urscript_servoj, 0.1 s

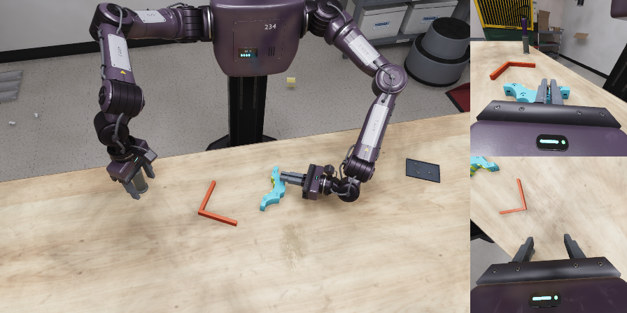R joints 129 41 -134 66 -79 39 50, 590 -366 265, 9 16 -98, 86 -50 0, 62. L joints 71 36 -107 68 -27 76 -149, 466 51 68, -42 -90 -13, -90 43 -2, 6. Torso joints 657. Base. Camera 1183 -183 1108, -62 6 -79, 10 99 0
servoj([2.2451, 0.7163, -2.3345, 1.1482, -1.3733, 0.6776, 0.8677]) # right
rq_move(111) # right
servoj([1.2421, 0.6312, -1.8588, 1.1805, -0.4651, 1.3321, -2.5990]) # left
rq_move(241) # left
set_torso([0.657])
set_base([0.000, 0.000, 0.0000])

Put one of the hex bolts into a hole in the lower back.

servoj([1.2417, 0.6301, -1.8613, 1.1765, -0.4639, 1.3352, -2.6003]) # left
rq_move(255) # left
set_base([0.000, 0.000, 0.0005])
